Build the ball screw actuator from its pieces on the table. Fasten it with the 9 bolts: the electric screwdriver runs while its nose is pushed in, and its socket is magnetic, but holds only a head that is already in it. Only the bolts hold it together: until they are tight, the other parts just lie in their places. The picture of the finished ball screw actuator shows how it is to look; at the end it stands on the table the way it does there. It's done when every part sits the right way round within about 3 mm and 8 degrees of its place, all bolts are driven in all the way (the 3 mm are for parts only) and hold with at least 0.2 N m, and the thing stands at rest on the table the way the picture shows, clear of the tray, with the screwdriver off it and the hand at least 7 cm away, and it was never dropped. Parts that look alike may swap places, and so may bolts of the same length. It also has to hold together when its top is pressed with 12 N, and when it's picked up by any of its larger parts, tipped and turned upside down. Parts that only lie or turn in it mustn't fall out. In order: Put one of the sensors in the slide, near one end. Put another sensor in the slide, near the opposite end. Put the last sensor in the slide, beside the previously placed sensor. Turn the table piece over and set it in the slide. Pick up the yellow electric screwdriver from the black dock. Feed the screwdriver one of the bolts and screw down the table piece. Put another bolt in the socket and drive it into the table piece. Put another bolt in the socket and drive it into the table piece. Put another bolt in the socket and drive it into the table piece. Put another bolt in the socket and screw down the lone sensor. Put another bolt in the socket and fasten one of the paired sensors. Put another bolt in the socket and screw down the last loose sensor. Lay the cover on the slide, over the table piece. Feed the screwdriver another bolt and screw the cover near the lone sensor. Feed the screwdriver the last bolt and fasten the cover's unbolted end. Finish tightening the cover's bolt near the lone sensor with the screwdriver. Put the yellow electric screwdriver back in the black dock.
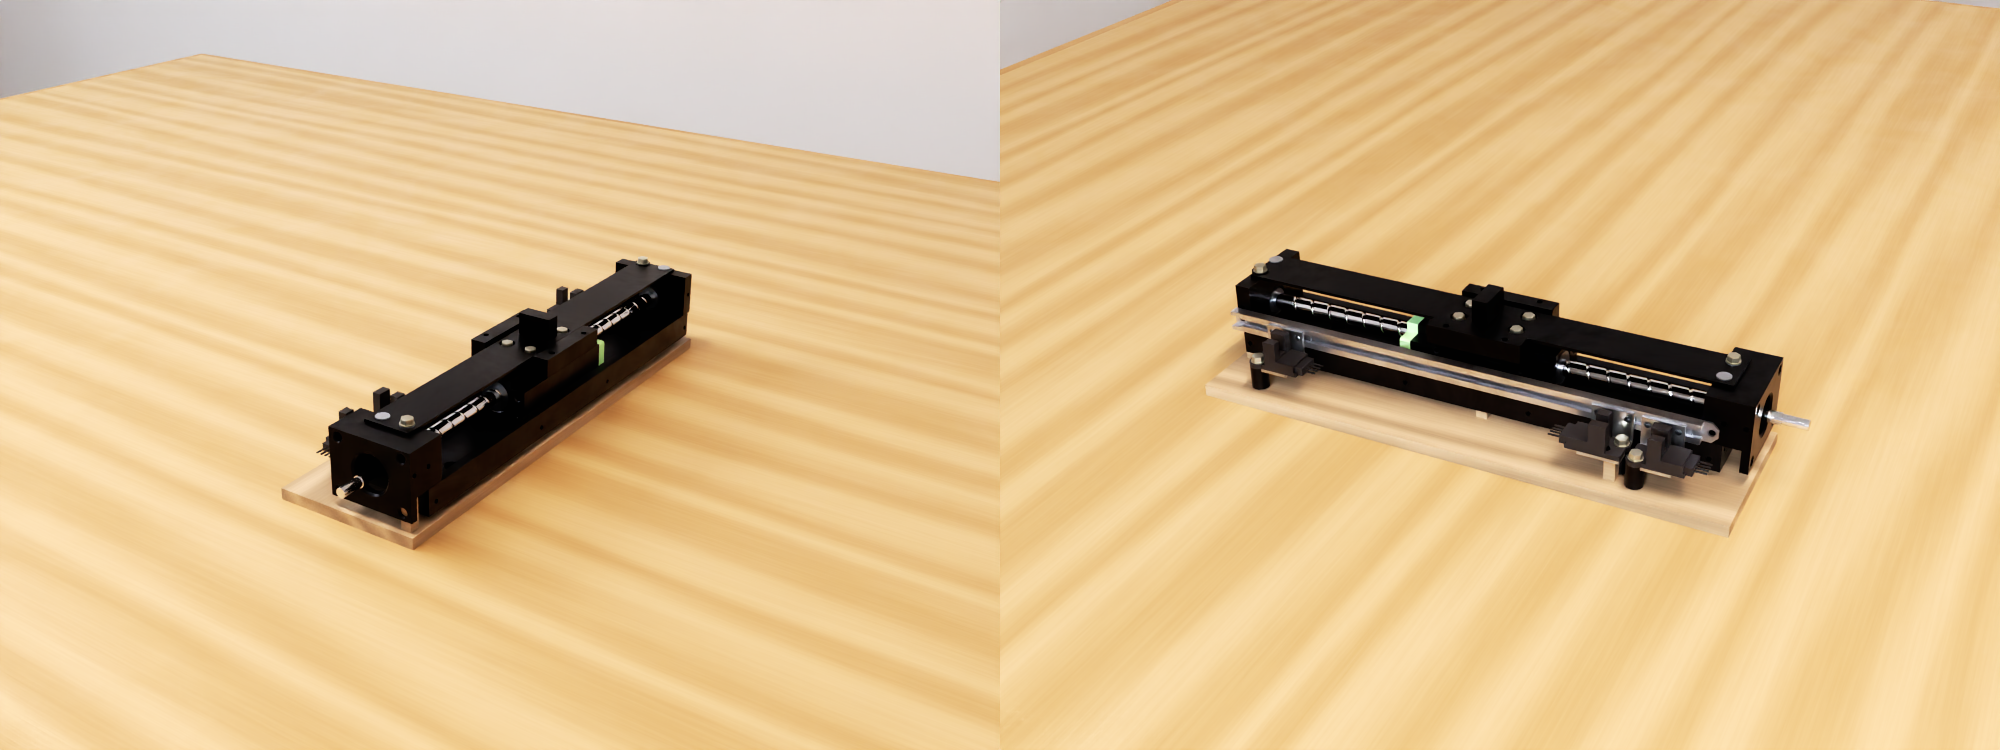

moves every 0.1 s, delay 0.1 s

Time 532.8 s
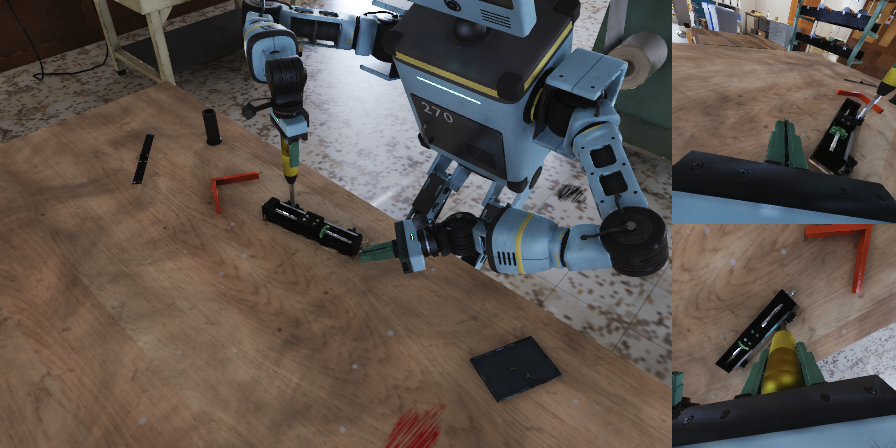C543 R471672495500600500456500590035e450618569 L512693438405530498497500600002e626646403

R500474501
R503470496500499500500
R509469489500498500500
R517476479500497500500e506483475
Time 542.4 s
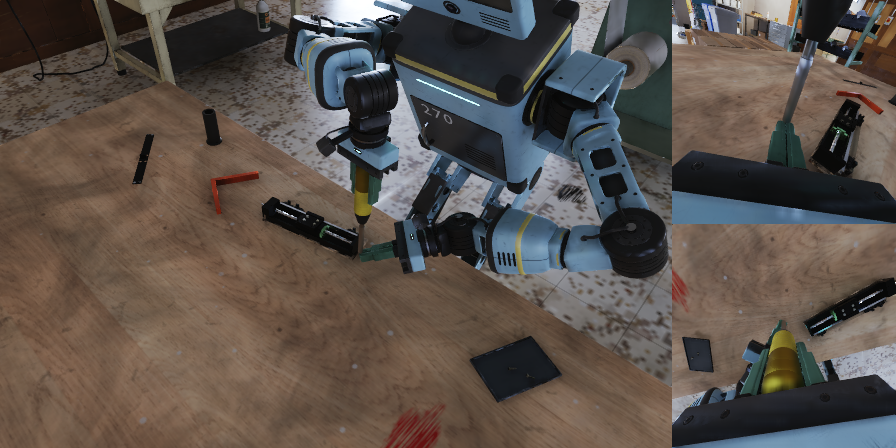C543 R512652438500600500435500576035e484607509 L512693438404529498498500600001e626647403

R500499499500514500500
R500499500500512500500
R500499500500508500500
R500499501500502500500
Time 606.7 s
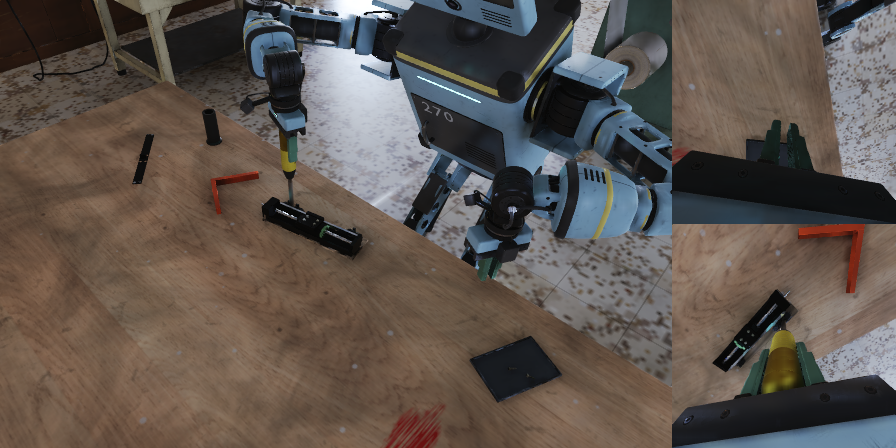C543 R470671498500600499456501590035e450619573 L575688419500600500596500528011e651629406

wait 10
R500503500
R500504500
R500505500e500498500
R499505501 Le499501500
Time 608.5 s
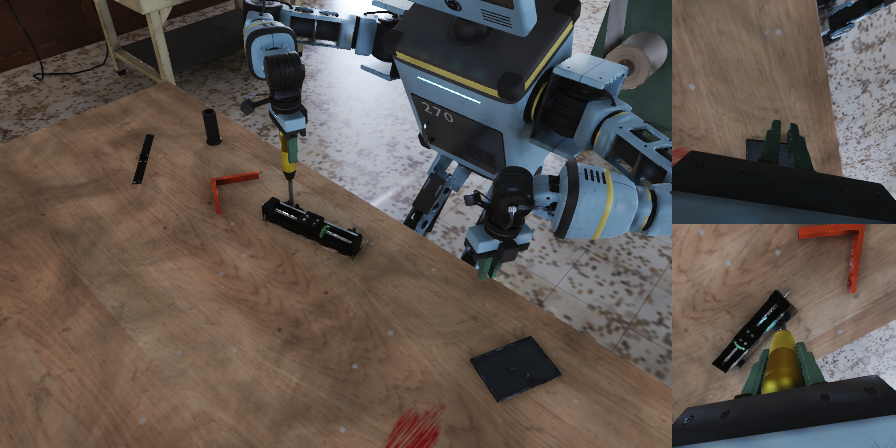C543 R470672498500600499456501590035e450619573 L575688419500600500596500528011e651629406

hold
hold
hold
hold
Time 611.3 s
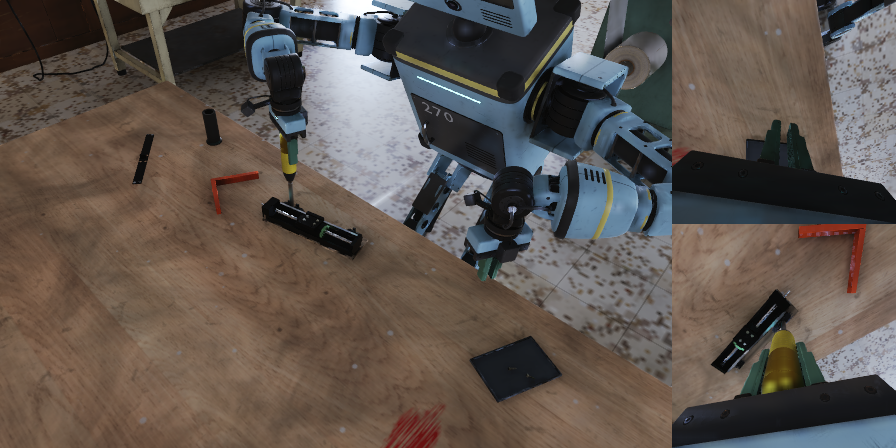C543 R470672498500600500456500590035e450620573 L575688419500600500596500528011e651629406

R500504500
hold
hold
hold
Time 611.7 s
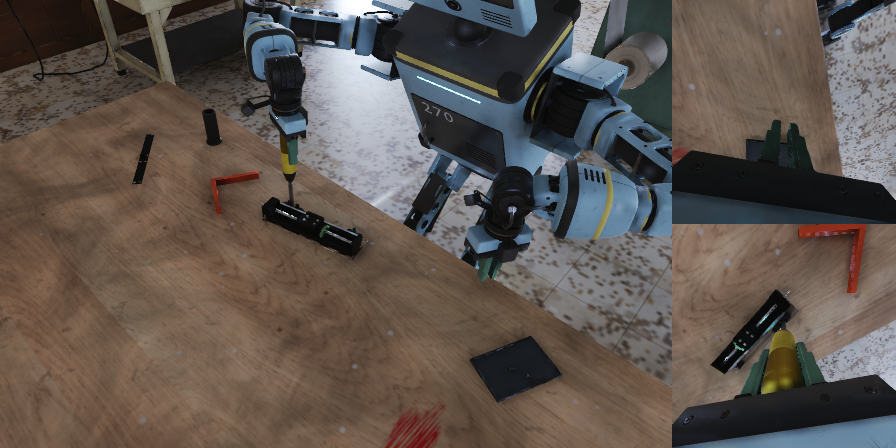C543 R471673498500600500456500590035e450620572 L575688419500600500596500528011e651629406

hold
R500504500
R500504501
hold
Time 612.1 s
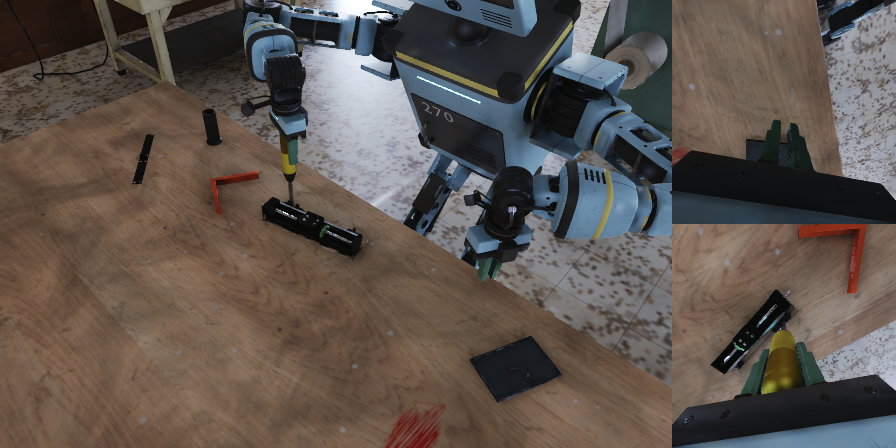C543 R471673498500600500456500590035e450620572 L575688419500600500596500528011e651629406

hold
hold
hold
hold
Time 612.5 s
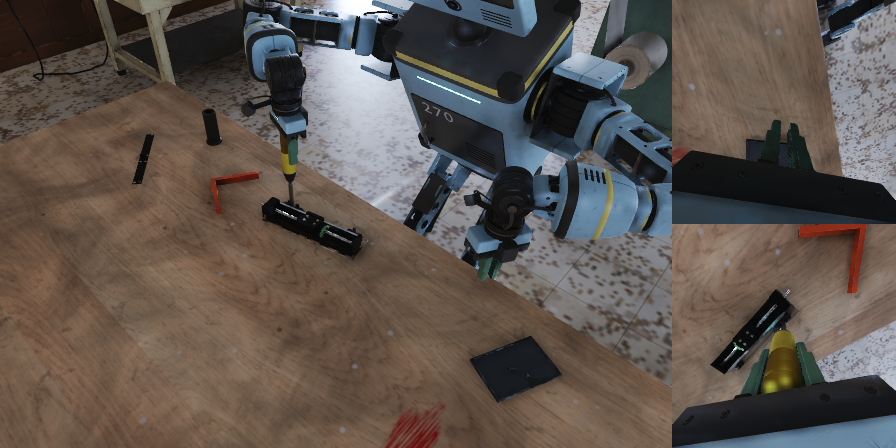C543 R471673498500600499456501590035e450620573 L575688419500600500596500528011e651629406

hold
hold
hold
hold
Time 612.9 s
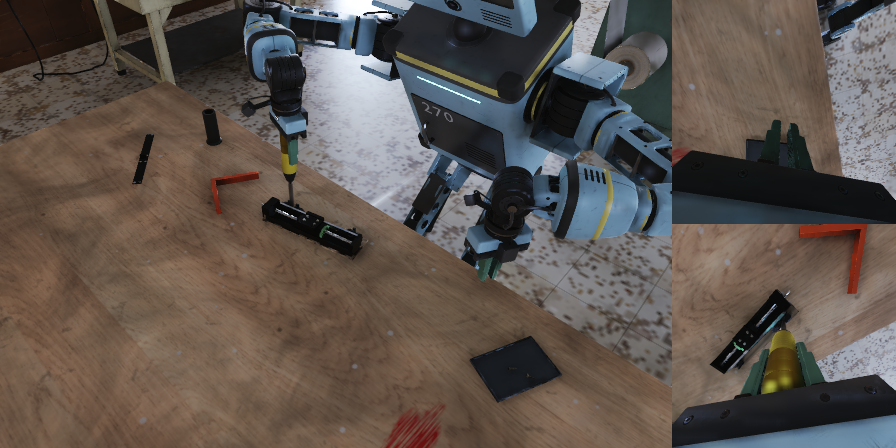C543 R471673498500600499456500590035e450620573 L575688419500600500596500528011e651629406

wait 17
R499502500
R499499500
R499496501
R499495501e501494500
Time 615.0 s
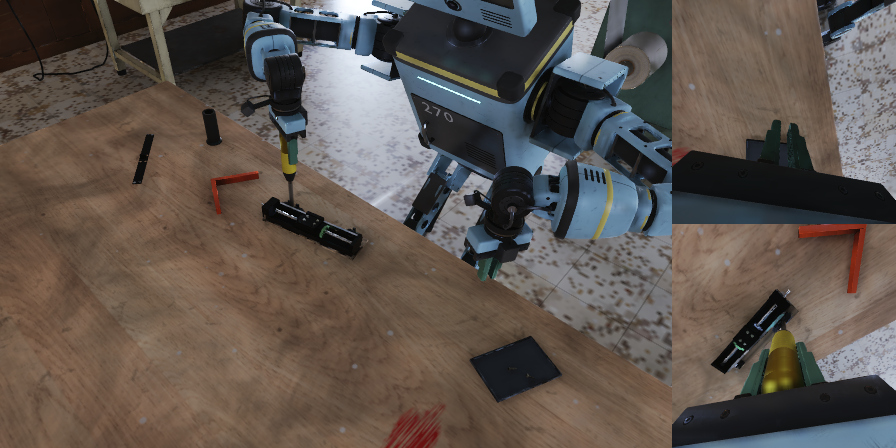C543 R470672498500600499456501590035e450620573 L575688419500600500596500528011e651629406

R499489500
R499480500
R500476501
R501474500
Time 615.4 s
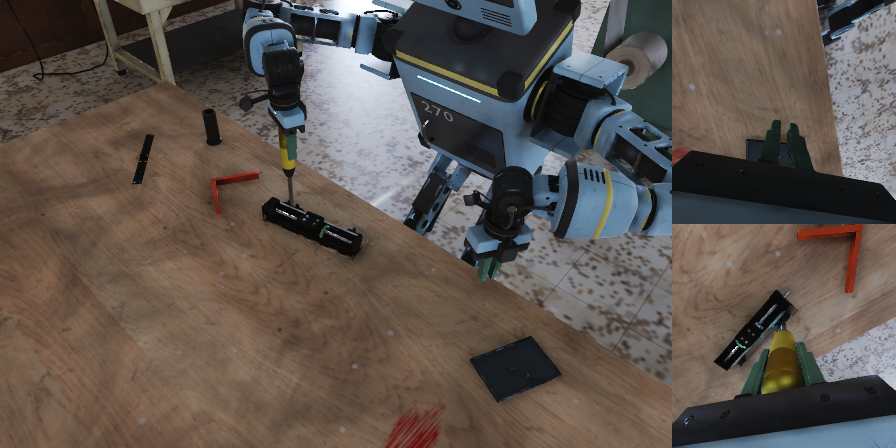C543 R470668498500600499456501590035e450617573 L575688419500600500596500528011e651629406

R501476499
R501481500
R501488500
hold
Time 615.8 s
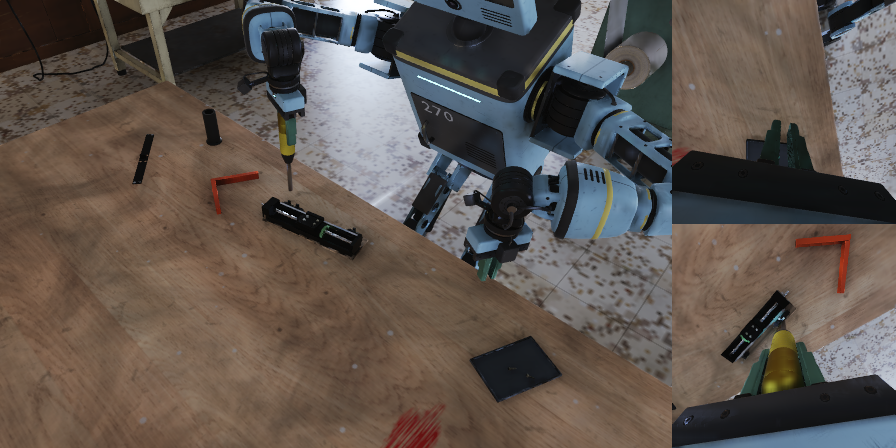C543 R470658498500600500456500590035e451613572 L575688419500600500596500528011e651629406

hold
hold
hold
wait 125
R500492501
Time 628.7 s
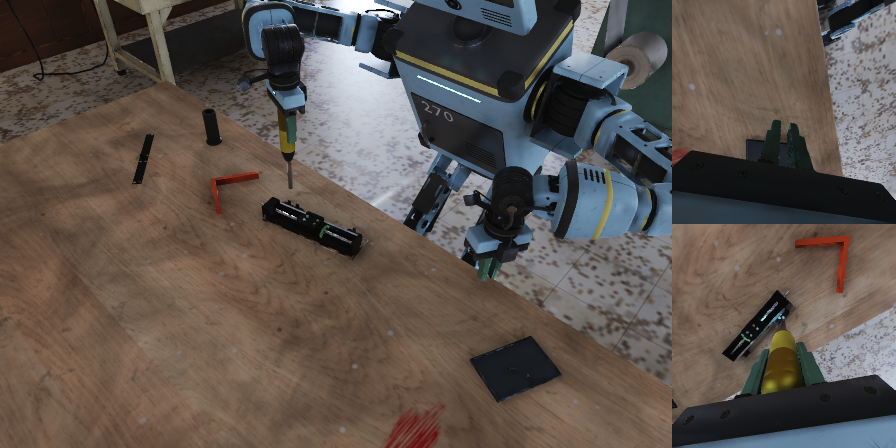C543 R470657498500600500456500590035e451613572 L575688419500600500596500528011e651629406

R500483503
R499476513
R499474528
R499477538e504494535
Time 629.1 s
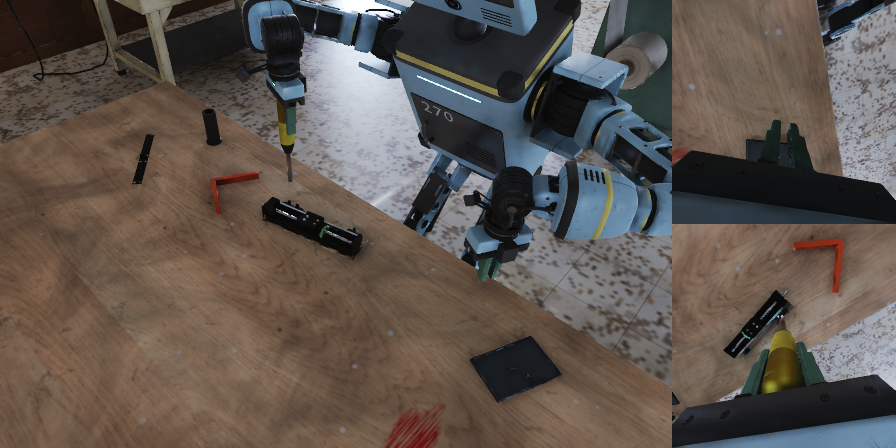C543 R470651501500600500456500590035e452611574 L575688419500600500596500528011e651629406

R499483540
R499488533
R499491524
R500493513
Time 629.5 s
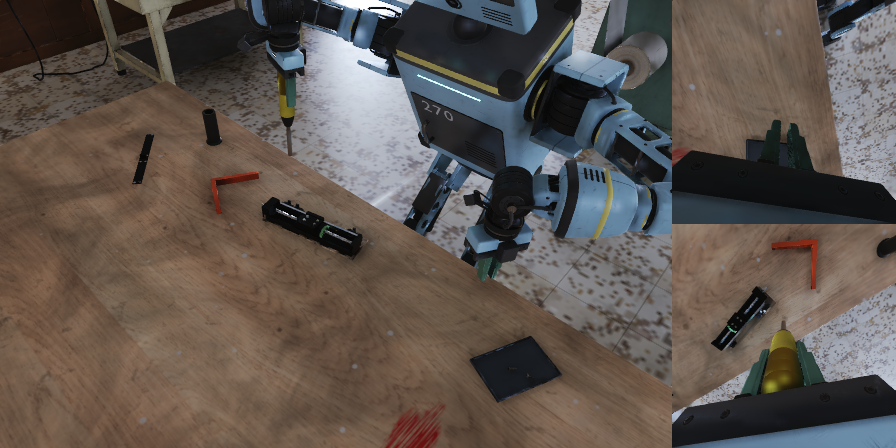C543 R470644517500600499456501590035e453610589 L575688419500600500596500528011e651628406

hold
hold
hold
hold
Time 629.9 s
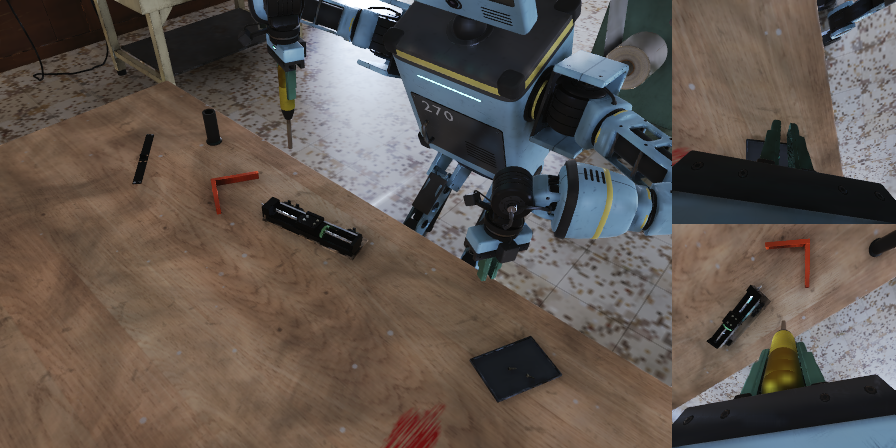C543 R470642520500600500456500590035e454611592 L575688419500600500596500528011e651628406

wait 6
B500498500
B500496500
B500495500
B500493500
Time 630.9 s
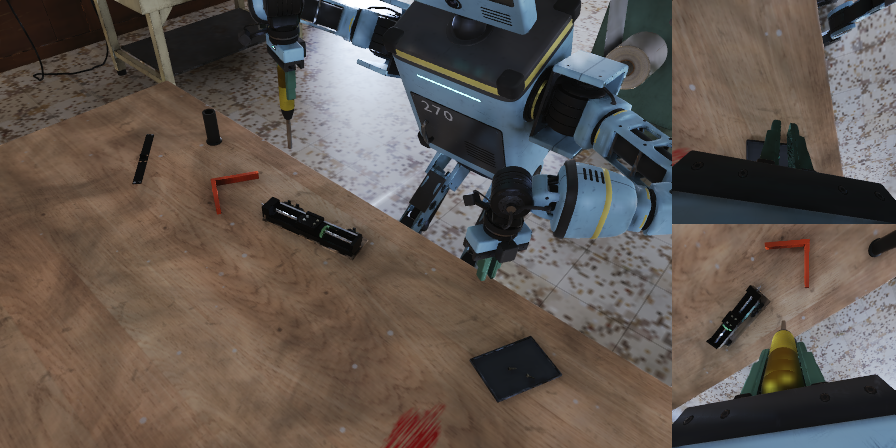C543 R469642520500600500456500590035e453611592 L574688420500600500596500528011e650628407

B500491500
R500499501 B500489500
B500487500
B500485500
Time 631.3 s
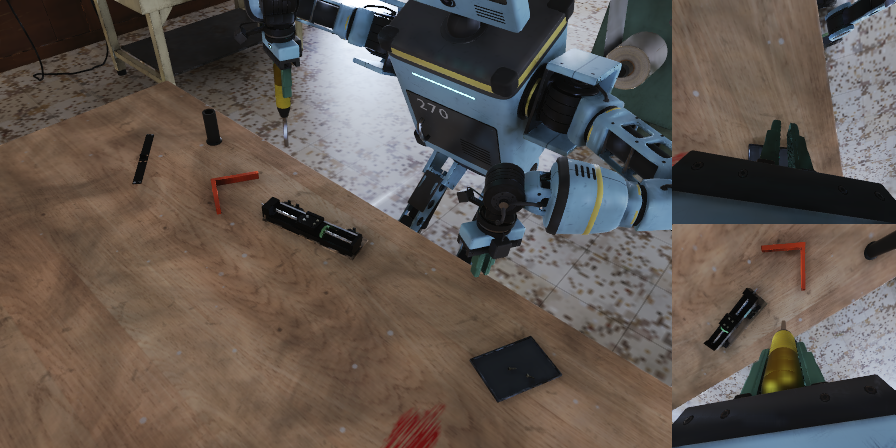C543 R466642523500600500456500590035e451611595 L571688422500600500596500528011e647628409

B500483500
B500482500
B500480500
B500478501
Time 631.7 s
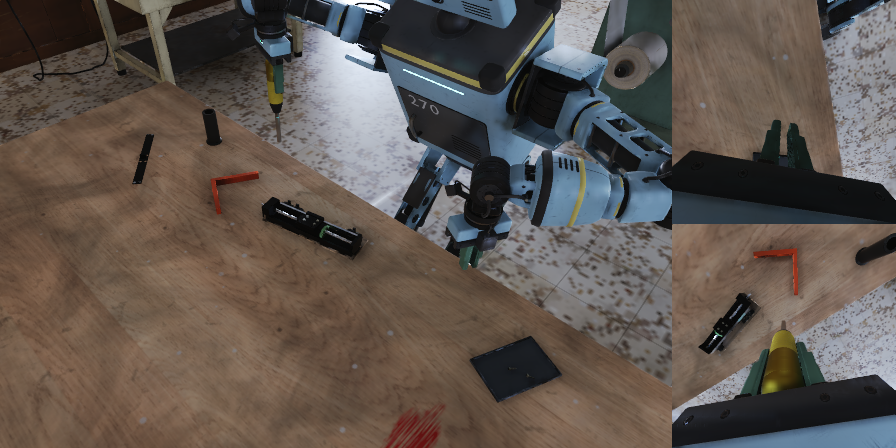C543 R461642528500600500456500590035e445611600 L566688427500600500596500528011e642628414

B500477501
B500475500
B500474500
B500473500
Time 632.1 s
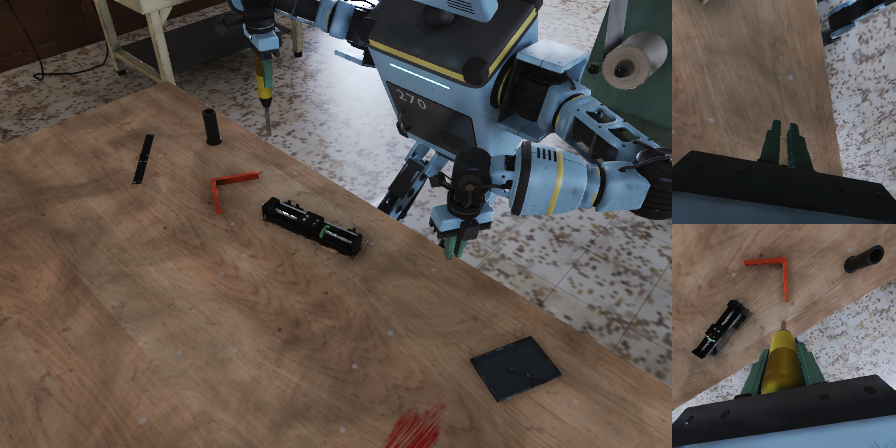C543 R454642535500600500456500590035e438611607 L559688434500600500596500528011e635628422

B500471500
B500469500
B500468500
B500467500
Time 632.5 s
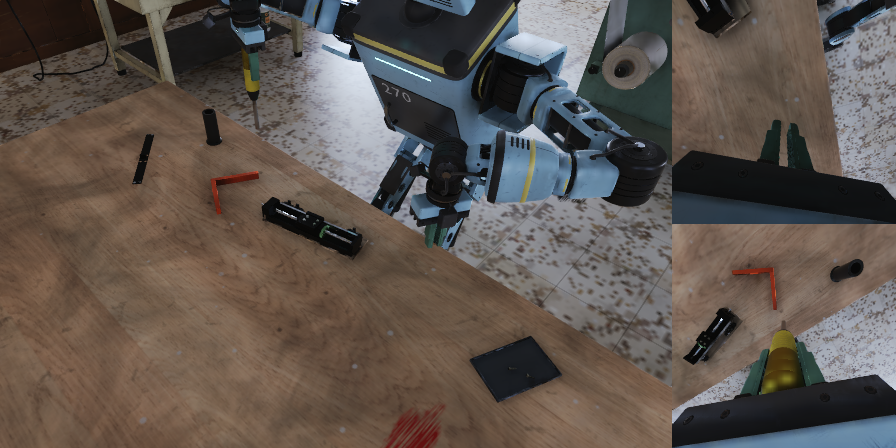C543 R444642544500600500456500590035e429611616 L550688443500600500596500528011e626628430

B500467501
B500466501
B500464500
B500463500
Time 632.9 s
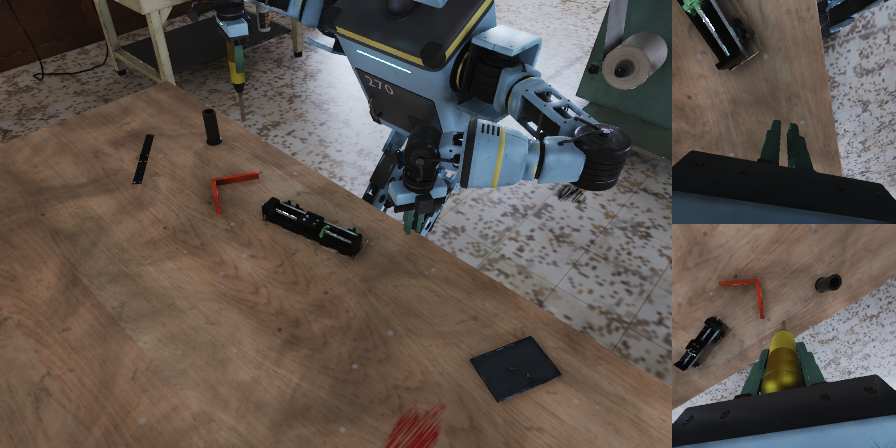C543 R434642554500600500456500590035e418611626 L539688453500600500596500529011e615628441

B500463500
B500462500
B500461500
B500461501
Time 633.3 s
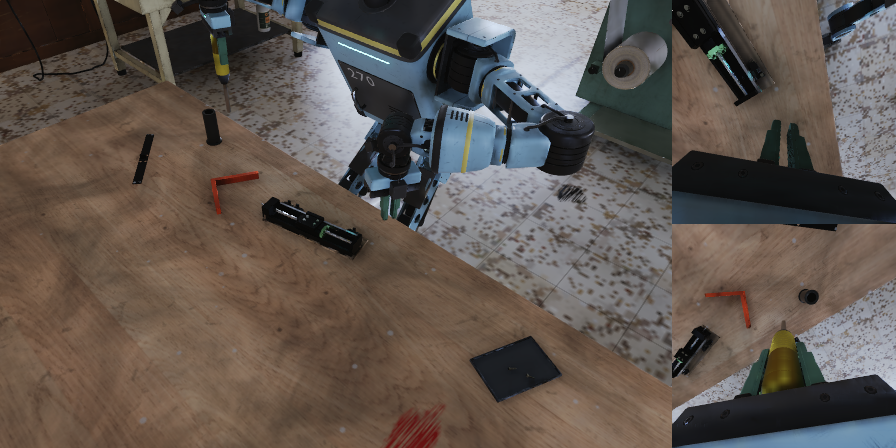C543 R422642565500600500456500590035e406611637 L527688465500600500596500528011e603628452

B500461501
B500460500
B500460500
B500460500
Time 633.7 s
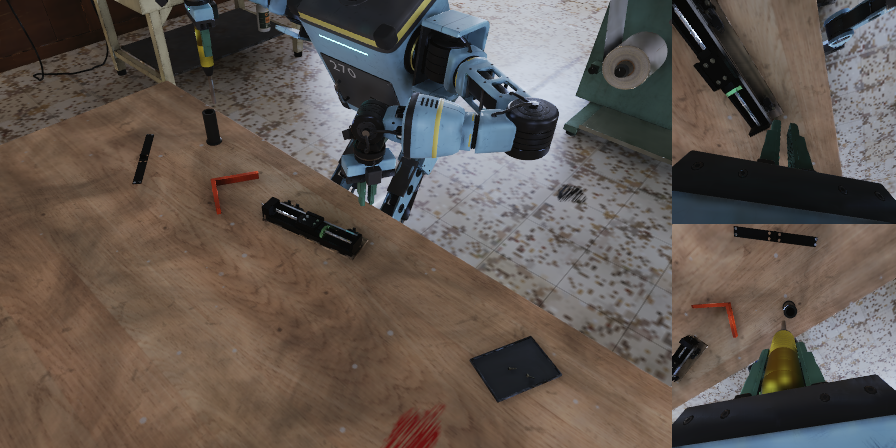C543 R409642577500600500456500590035e393611649 L514688477500600500596500529011e590628464

B500460500
B500460500
B500460501
B500460501
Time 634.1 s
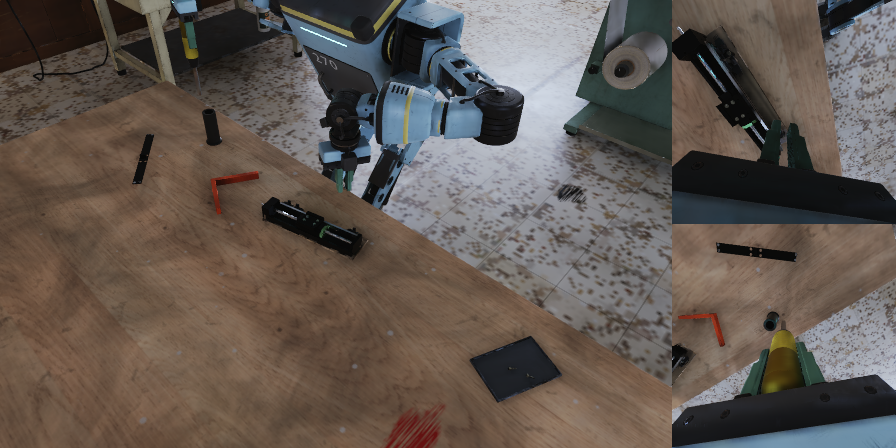C543 R396642589500600500456500590035e380611661 L502688489500600500596500529011e578628477

B500461500
B500462500
B500462500
B500462500
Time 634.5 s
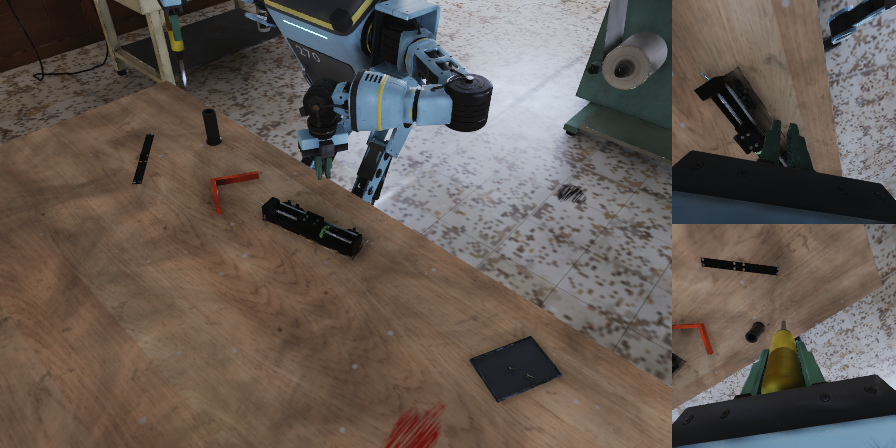C543 R383642601500600500456500590035e367611673 L489688501500600500596500529011e565628489

B500463500
B500464501
B500464501
B500465500
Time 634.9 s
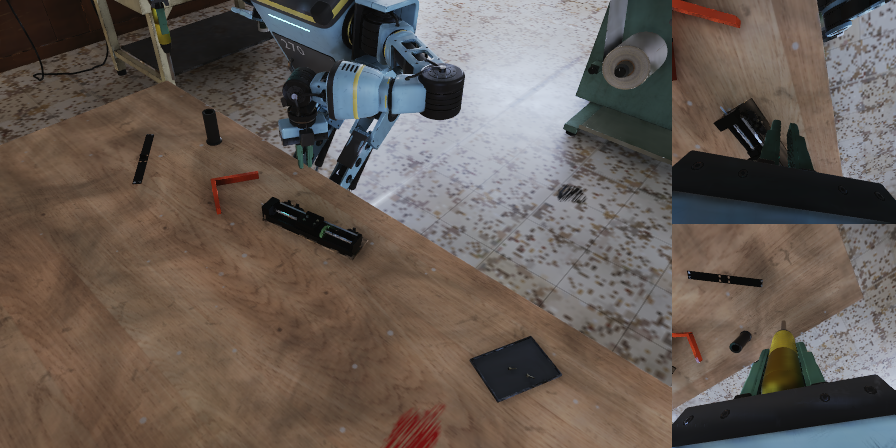C543 R371642613500600500456500590035e355611684 L477688513500600500596500529011e553628500

B500467500
B500468500
B500469500
B500470500
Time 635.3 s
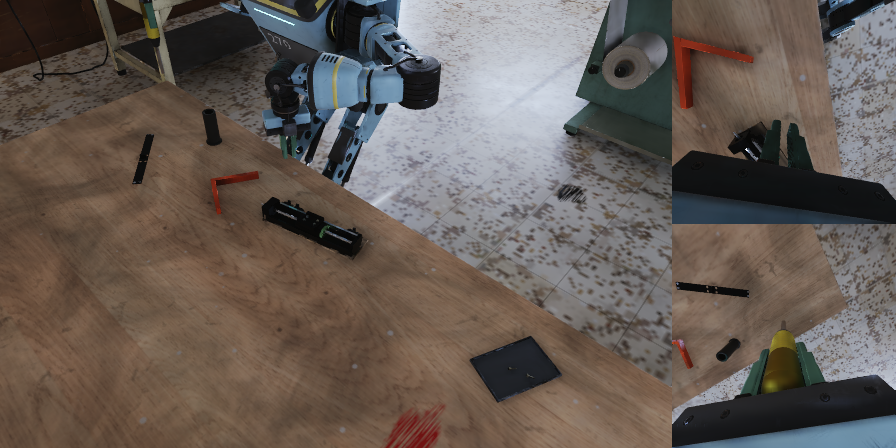C543 R361642623500600500455500590035e344611695 L466688523500600500596500529011e542628510

B500471500
B500473500
B500474500
B500476501
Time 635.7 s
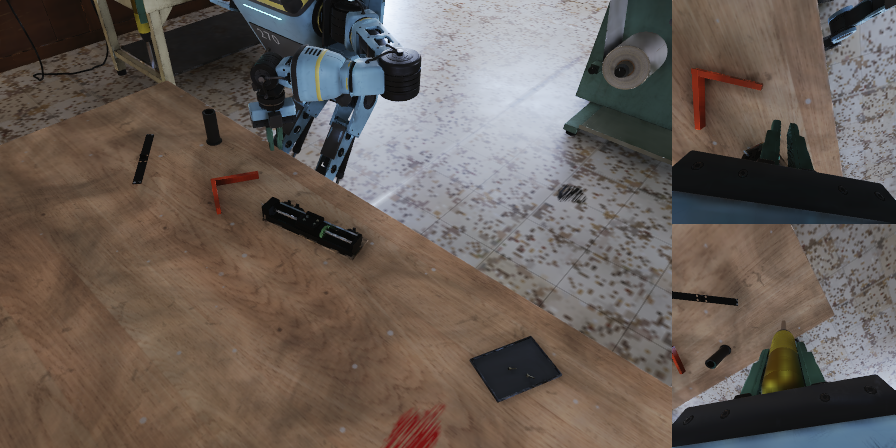C543 R351642632500600500455500590035e335611703 L457688532500600500596500529011e533628519

B500477501
B500479500
B500481500
B500483500
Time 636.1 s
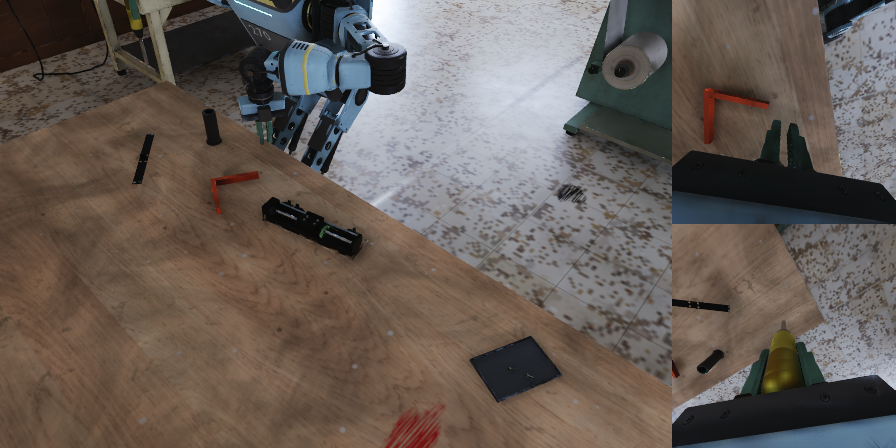C543 R344642638500600500455500589035e328611710 L450688539500600500596500529011e526628526

B500484500
B500486500
B500487500
B500489500
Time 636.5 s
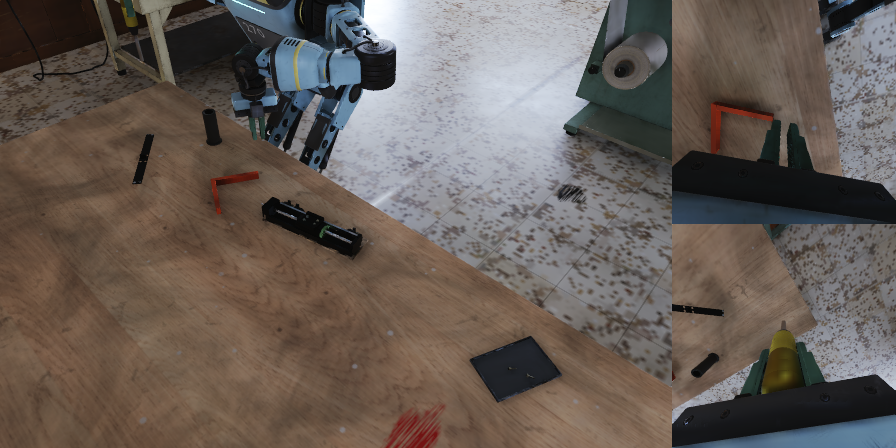C543 R339642643500600500455500589035e322611715 L445688543500600500596500529011e521628531

B500492500
B500494500
B500495500
hold
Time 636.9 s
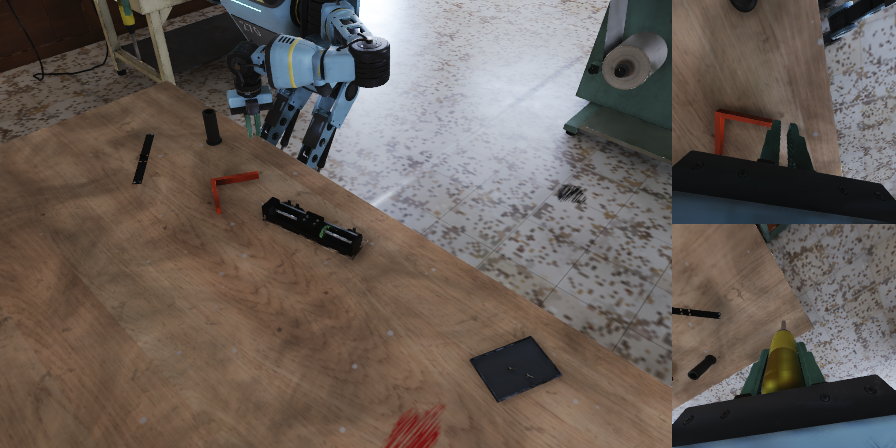C543 R336642646500600500455500589035e319611718 L442688546500600500596500529011e518628534

hold
hold
hold
hold
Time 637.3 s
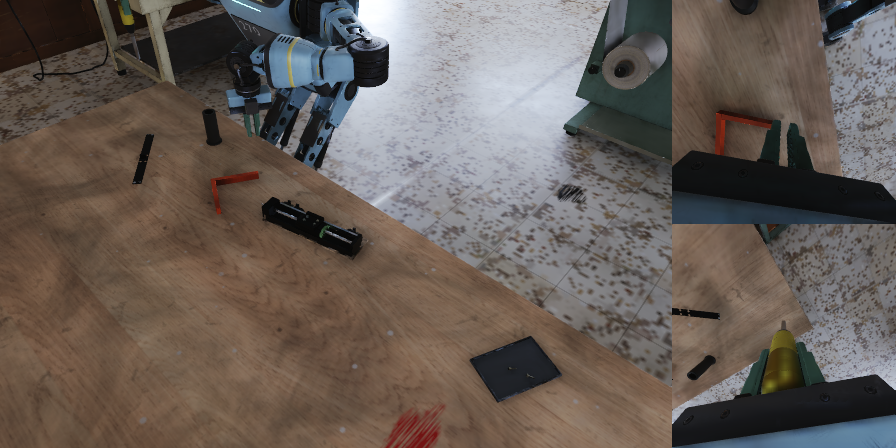C543 R335642646500600500455500589035e319611718 L441688547500600500596500529011e517628534

hold
hold
hold
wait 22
L495501501500503500500
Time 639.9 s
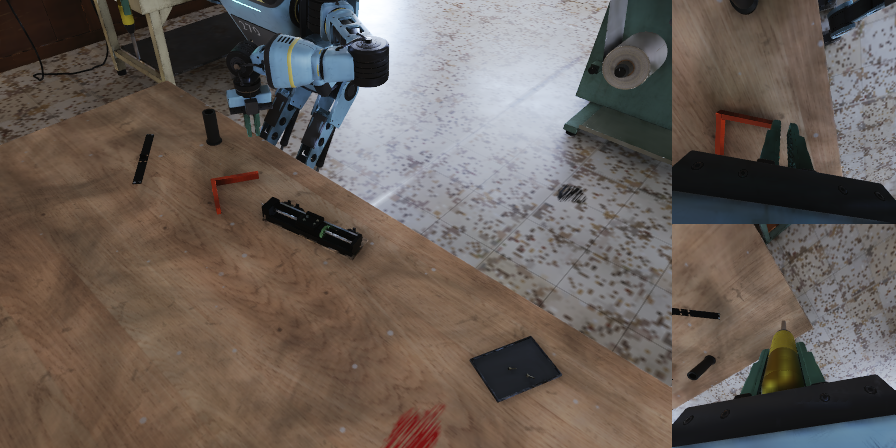C543 R335642646500600500455500589035e319611718 L441688547500600500596500529011e517628534

L486502503500508500504
L475504504500515500500
L465507504500521500500
L457509503500525500500
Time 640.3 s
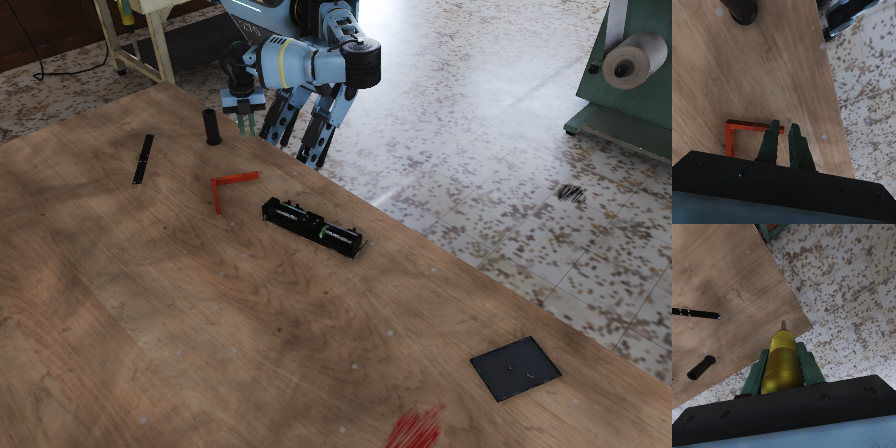C543 R335642646500600500455500589035e319611718 L435689548500600500599500517015e511629532

L453509503500528500500
L451508504500529500500e449501498
L450508505500528501500
L451509506500528501500
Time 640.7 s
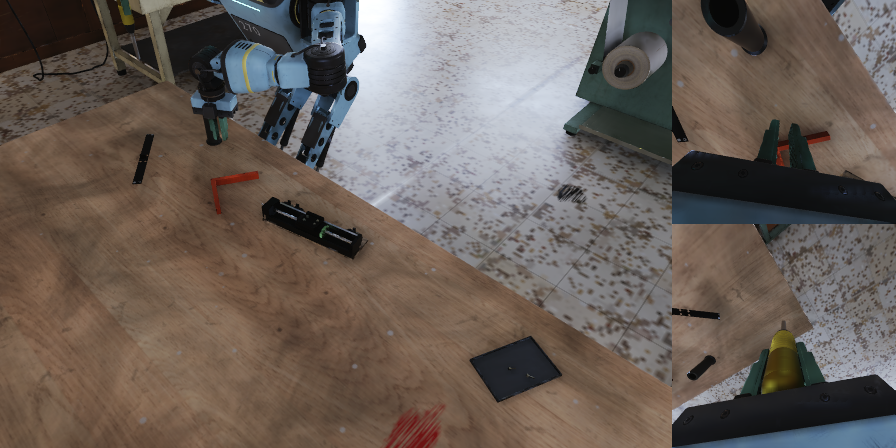C543 R335642646500600500455500589035e319610718 L415693549501600501597499476015e489630530

L453510507499529500504
L453507506499529501500
L452506506500529501500e455502513
L452506505500529500500
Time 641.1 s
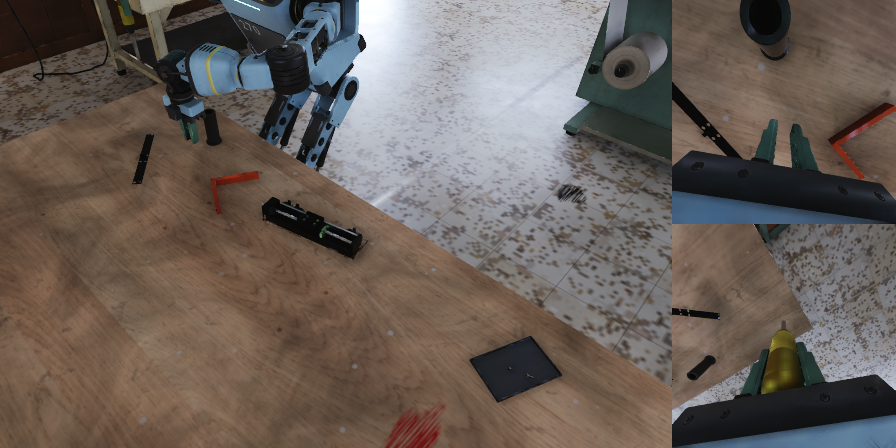C543 R335642646500600500455500589035e319610718 L393697552501600500577500437019e467633533

L452506505499528500500
L452507505500528501500
L452509504500529501500
L457511504499526501500
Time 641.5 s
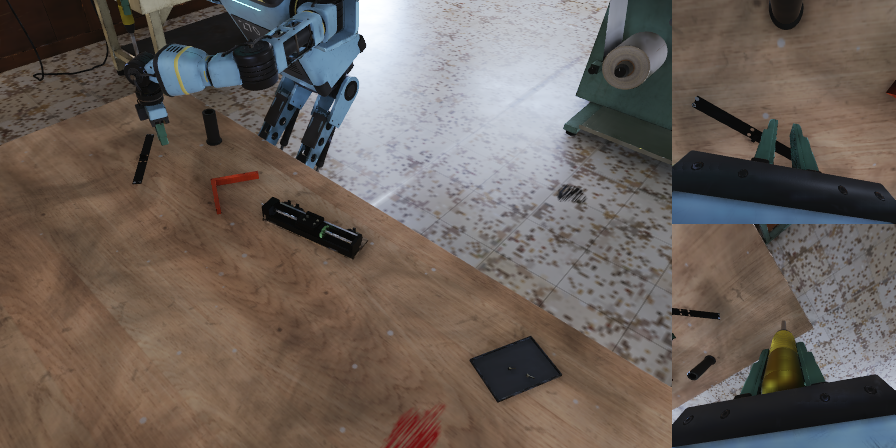C543 R335642646500600500455500589035e319610718 L372700554501600501543500410019e447635542

L464515505499521501500
L477516504500514501500
L490515501500506501500
L498511498
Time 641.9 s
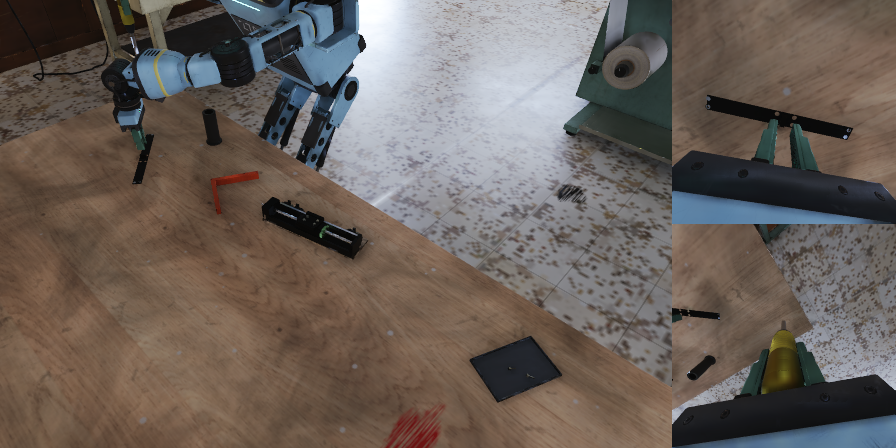C543 R335642646500600500455500589035e319610718 L356706556501600501512500401019e432639554

L500505498
hold
L500500500
hold
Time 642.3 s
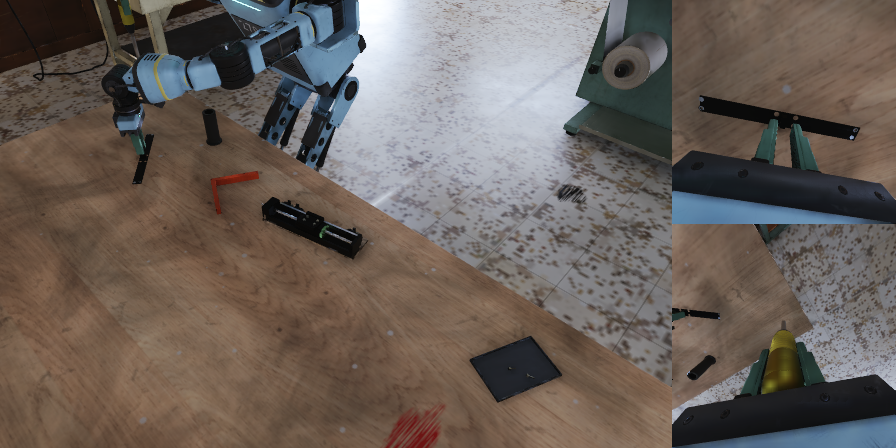C543 R335642646500600500455500589035e319610718 L356708556500600500511500401019e432641554

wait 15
L500503501
L500507501e498500501
L500508501
L500507500
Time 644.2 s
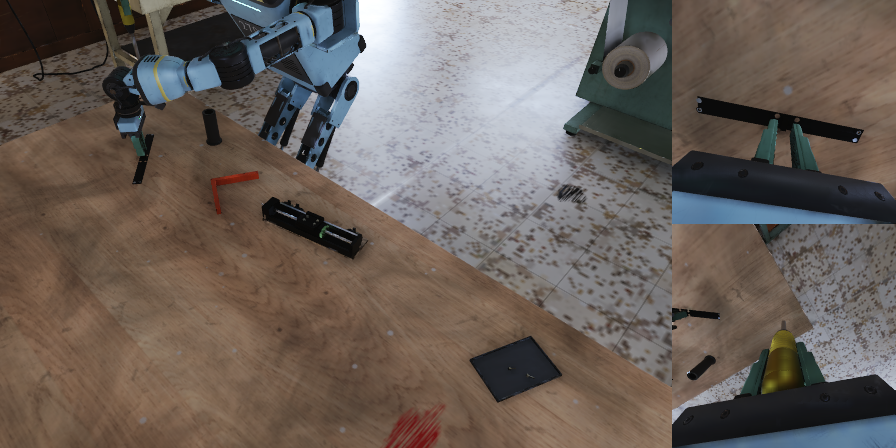C543 R335642646500600500455500589035e319611718 L356711556500600500511500401019e431641555

L500508500500499500500
L501508500
L500505500
hold
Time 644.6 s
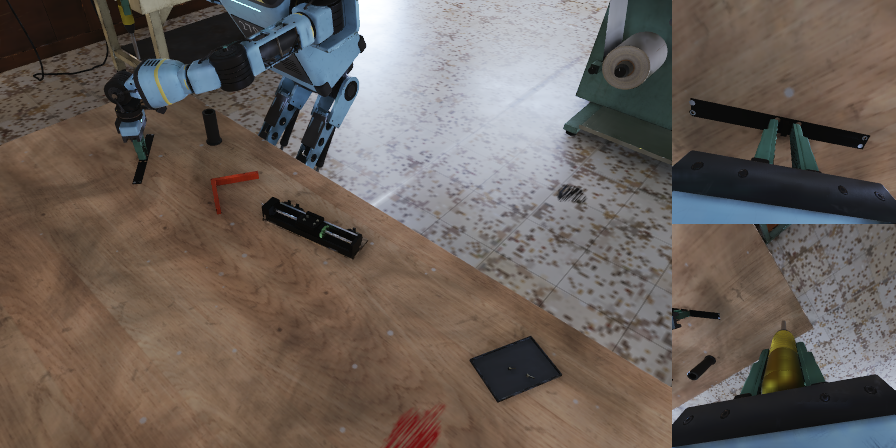C543 R335642646500600500455500589035e319611718 L356714556501600500512500401019e431643555

hold
L501499500500500500481
hold
L500500500
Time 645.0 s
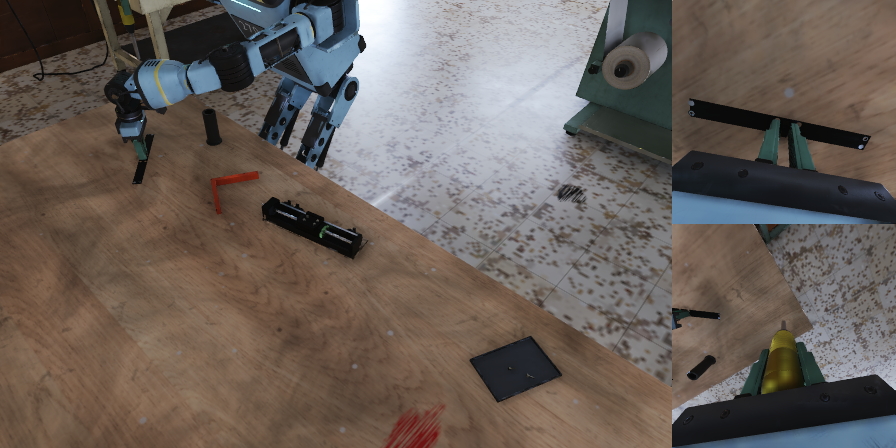C543 R335642646500600500455500589035e319611718 L356714556500600500512500401008e431643555

hold
hold
L500500500
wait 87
L500499500
L500493500
L501485500
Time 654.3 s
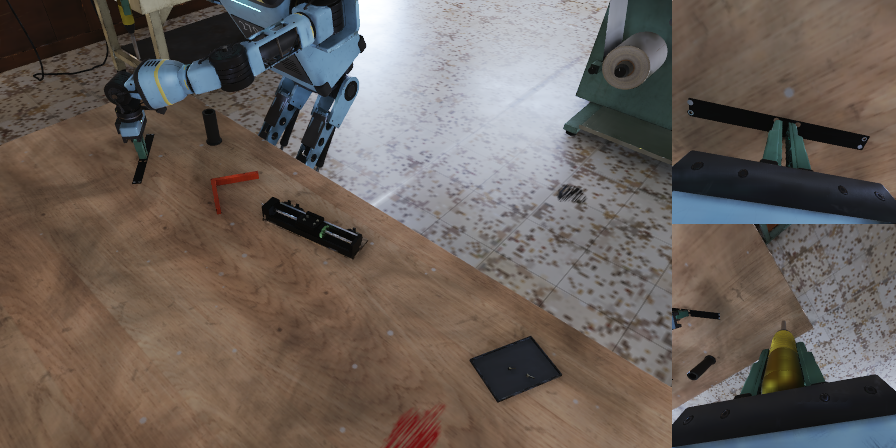C543 R335642646500600500455500589035e319611718 L356714556501600500512500401007e431643555

L500479500
L500476500
L500479500
L500486499
